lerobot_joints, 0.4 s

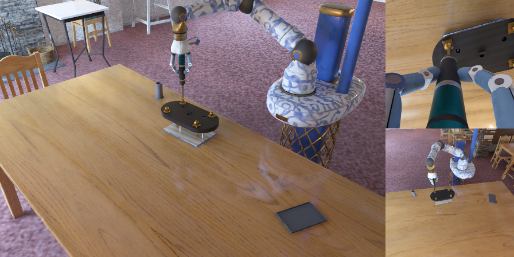R joints 92 60 76 81 -58 84 -66, 375 -425 280, -3 0 -100, 66 75 -2, 22, tips 0 -22 145, 17 10 146, -13 8 146. Torso joints 596. Base. Camera 1393 694 933, -59 -60 -54, -72 70 0
{"j1.pos": 92.4, "j2.pos": 60.1, "j3.pos": 75.6, "j4.pos": 81.0, "j5.pos": -58.4, "j6.pos": 83.8, "j7.pos": -66.1, "grip.pos": 16, "thumb_x.pos": 0.0, "thumb_y.pos": -22.2, "thumb_z.pos": 145.5, "index_x.pos": 16.8, "index_y.pos": 9.9, "index_z.pos": 145.9, "middle_x.pos": -13.4, "middle_y.pos": 8.2, "middle_z.pos": 145.7, "t1.pos": 595.8, "forward.pos": 0.0, "left.pos": 0.0, "turn_left.pos": 0.0}

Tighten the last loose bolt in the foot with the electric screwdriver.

{"j1.pos": 91.7, "j2.pos": 60.6, "j3.pos": 74.8, "j4.pos": 82.4, "j5.pos": -58.8, "j6.pos": 82.2, "j7.pos": -64.7, "grip.pos": 14, "thumb_x.pos": -1.0, "thumb_y.pos": 6.8, "thumb_z.pos": 128.5, "index_x.pos": -19.4, "index_y.pos": -12.8, "index_z.pos": 113.9, "middle_x.pos": 20.5, "middle_y.pos": -10.5, "middle_z.pos": 116.7, "t1.pos": 596.0, "forward.pos": 0.0, "left.pos": 0.1, "turn_left.pos": 0.0}
